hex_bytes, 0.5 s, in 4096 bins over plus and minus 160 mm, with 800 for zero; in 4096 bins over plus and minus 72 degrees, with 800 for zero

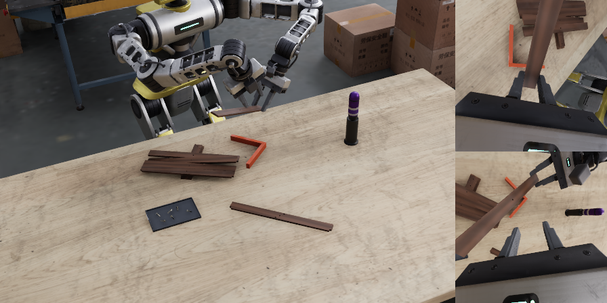R 15 866 1451, 22 90 38, 82 -38 43, 46. L 39 996 1616, -45 86 -23, -77 -24 60, 28. Base. Camera 1139, -4 59 81, 100 7 0

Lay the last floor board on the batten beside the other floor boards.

62F84575C9CE598A519407007AE740A247535B2DC2800800800
